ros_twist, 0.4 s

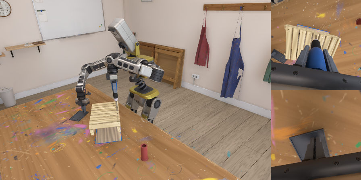R 456 -188 23, 0 1 -100, -48 88 1, 2. L 381 231 336, 1 0 -100, 52 85 0, 36. Base. Camera 992 1244 868, -55 -72 -42, -77 63 -6

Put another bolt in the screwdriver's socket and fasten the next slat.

right_twist: {linear: {x: 0.002, y: 0.058, z: 0.094}, angular: {x: 0.76, y: -0.35, z: 0.40}}
right_gripper: {position: 0.005}
left_twist: {linear: {x: 0.015, y: -0.048, z: 0.117}, angular: {x: 0.00, y: 0.00, z: 0.00}}
left_gripper: {position: 0.026}
cmd_vel: {linear: {x: 0.000, y: 0.000}, angular: {z: 0.000}}
